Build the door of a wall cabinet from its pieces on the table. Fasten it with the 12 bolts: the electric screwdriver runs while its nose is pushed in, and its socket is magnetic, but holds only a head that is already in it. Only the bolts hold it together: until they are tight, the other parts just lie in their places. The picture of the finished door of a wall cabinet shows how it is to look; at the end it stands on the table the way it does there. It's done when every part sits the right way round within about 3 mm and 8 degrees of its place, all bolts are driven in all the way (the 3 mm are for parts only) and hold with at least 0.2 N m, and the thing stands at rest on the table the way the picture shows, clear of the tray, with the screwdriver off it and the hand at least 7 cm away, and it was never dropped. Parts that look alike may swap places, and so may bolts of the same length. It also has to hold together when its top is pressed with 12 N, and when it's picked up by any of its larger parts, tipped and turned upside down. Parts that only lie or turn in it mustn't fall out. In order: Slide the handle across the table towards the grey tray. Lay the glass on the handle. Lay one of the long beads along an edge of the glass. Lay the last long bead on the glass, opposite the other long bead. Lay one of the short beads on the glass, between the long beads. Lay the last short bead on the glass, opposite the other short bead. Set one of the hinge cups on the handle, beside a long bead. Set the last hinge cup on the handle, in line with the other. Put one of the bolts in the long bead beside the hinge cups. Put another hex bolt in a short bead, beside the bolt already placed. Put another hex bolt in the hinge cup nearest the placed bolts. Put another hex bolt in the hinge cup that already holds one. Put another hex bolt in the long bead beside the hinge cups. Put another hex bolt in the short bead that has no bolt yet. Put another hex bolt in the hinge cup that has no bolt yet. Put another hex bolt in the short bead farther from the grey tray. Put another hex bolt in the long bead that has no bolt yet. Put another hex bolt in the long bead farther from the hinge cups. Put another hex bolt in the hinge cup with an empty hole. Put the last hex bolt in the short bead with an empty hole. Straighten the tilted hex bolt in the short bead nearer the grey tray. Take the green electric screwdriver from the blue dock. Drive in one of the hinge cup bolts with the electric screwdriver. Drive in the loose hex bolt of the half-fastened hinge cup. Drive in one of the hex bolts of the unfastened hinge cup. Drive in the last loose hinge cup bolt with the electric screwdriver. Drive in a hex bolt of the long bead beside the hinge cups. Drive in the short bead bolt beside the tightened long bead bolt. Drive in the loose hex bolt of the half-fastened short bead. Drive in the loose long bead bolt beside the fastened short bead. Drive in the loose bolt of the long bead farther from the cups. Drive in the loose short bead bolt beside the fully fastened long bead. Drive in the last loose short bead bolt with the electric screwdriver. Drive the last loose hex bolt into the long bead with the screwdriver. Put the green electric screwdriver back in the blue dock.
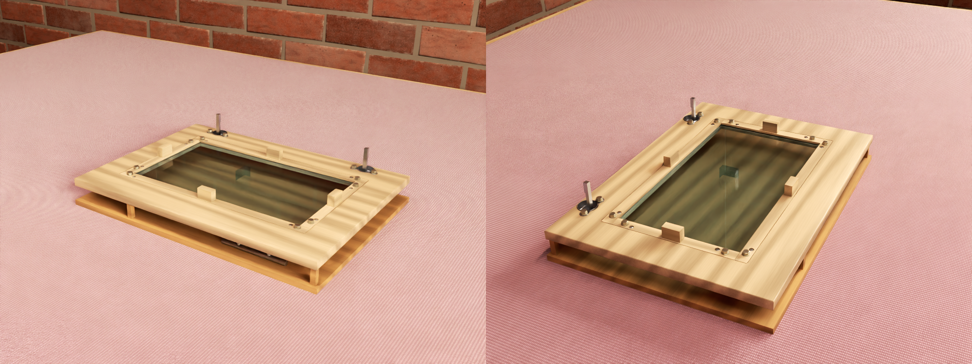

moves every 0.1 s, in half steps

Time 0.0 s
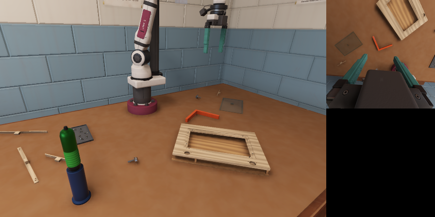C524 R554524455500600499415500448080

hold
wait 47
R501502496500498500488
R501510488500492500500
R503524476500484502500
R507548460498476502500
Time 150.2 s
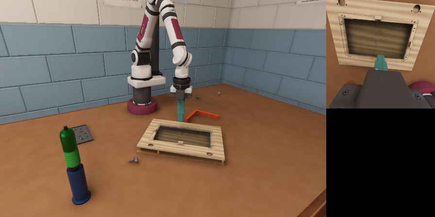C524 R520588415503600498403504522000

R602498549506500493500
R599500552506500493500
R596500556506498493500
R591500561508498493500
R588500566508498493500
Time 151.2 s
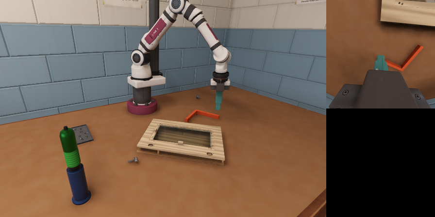C524 R568588448509599507403507522000

R567504586509498496500
R564504590509498496500
R563504594509500496500
R558504599509502496500
R554504600509500498500
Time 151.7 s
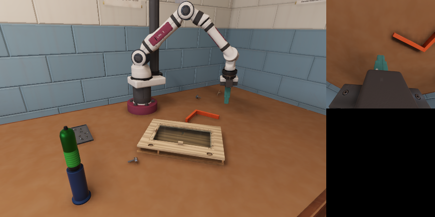C524 R585589471511599513403508522000

R548508601511500498500
R543510604511500498500
R536508606511500498500
R531508609509500498500
R529508609509500498500
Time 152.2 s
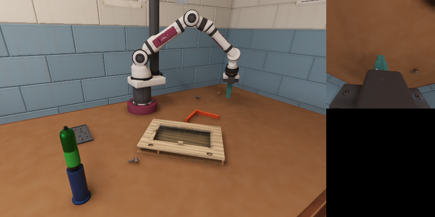C524 R596591499511597520403506522000

R528510606510500500500
R522510607512500501500
R516512612510500500500
R510512613510500500500
R505514610510502500500
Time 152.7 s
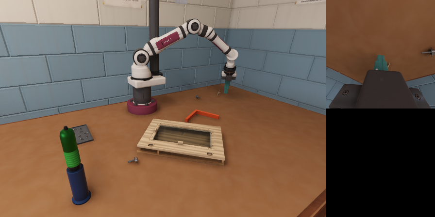C524 R601594527510596527403503523000

R502520603510502502500
R500526594510500502500
R498532567
R500534537504500499500
R500530516
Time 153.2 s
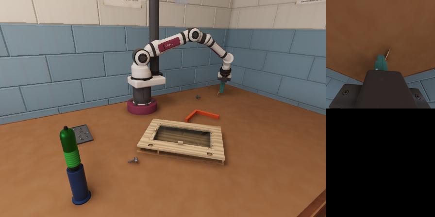C524 R602600546508595532403501523000

R501522506
R500512502
hold
hold
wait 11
R498502502
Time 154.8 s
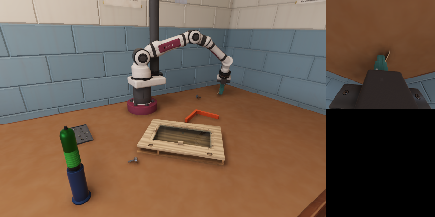C524 R602604548509594532403501523000

R493502505
R490500506
R489500506
R487500505
R489500506
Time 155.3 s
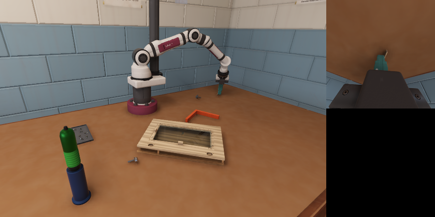C524 R599604549509594533403501523000

R491500504
R493500503
hold
hold
hold
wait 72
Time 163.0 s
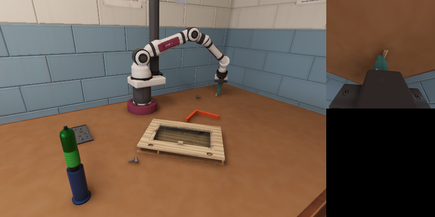C524 R598604550509594533403501523000

R502492498502500500500
R509474498504500501500
R509468504514502501520
R505476513531506499500
R501484523542510495500
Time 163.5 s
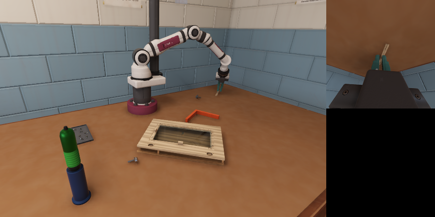C524 R599599551510590543403498525008

R500490527545514491500
R500496529537518488500
R500502529528520486500
R501514525517516487500
R502528517
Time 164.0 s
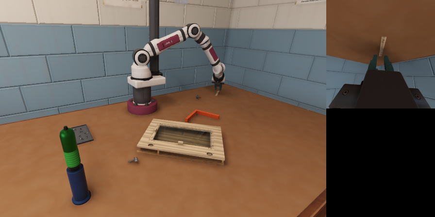C524 R599600559527571564408500539020

R502530511503504497500
R502522509
R501512504500500500500
R500506502
R500502500
